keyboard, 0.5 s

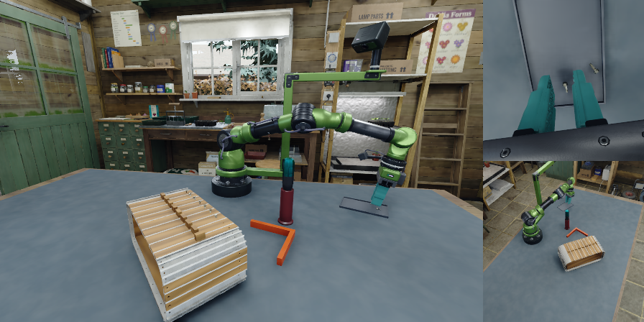R 464 327 702, -17 98 9, 47 0 88, 24. Camera 366, 0 26 97, 100 0 0

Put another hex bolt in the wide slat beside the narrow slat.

> f7 w1 q1 x11
